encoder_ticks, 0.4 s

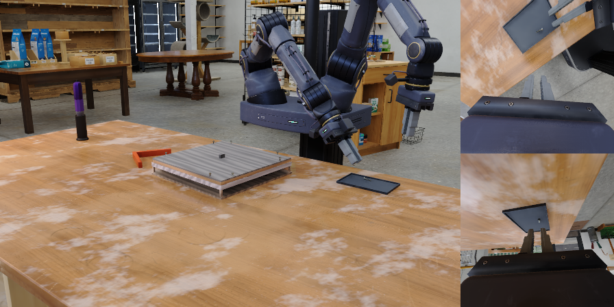R joints -50 83 6 66 17 9 130, 379 404 59, 12 67 -73, -99 14 -2, 13. L joints 11 24 -52 100 13 52 76, 302 520 146, 0 -9 -100, -64 -77 7, 13. Torso joints 506. Base. Camera 1568 932 431, -74 -62 -27, -64 76 0
1476,2992,2120,2803,2246,2155,3522,13,2170,2319,1461,3185,2198,2641,2912,13,506,0,0,2048

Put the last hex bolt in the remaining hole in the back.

1456,3077,2121,2696,2266,2159,3533,13,2169,2319,1461,3185,2198,2641,2912,13,506,0,0,2048
